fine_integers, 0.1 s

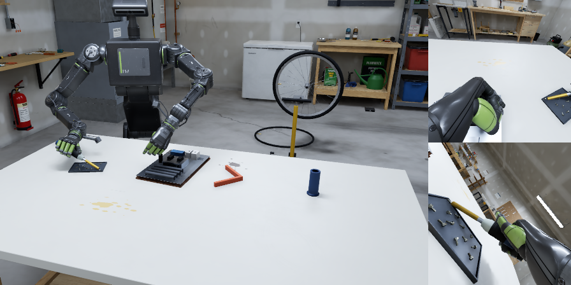R 592 -260 804, 68 -27 -68, 74 23 63, 0, tips 64 97 77, 21 35 80, 5 32 71, -11 33 72, -28 40 71. L 638 95 857, -17 -61 -77, -98 15 10, 0, tips 21 -44 80, 17 -47 124, 6 -44 74, -10 -40 66, -22 -38 60. Base. Camera 2140 283 1476, -93 7 -36, 7 100 0
59248,-26038,80423,15493,17656,3340,0,6433,9722,7717,2141,3507,7976,543,3186,7069,-1118,3334,7165,-2757,3957,7139,63799,9518,85742,16739,-18783,4897,0,2145,-4409,8043,1735,-4698,12406,611,-4353,7430,-1028,-4009,6559,-2218,-3850,5956,0,0,0

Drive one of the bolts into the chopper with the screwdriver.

59403,-25816,80094,15567,17603,3310,50,6407,9576,7956,2136,3494,7641,542,3327,6630,-1094,3513,6727,-2765,4023,6965,63787,9515,85754,16736,-18777,4894,0,2151,-4410,8032,1688,-4688,12398,616,-4344,7495,-1029,-4005,6548,-2218,-3844,5955,-2,-17,-2
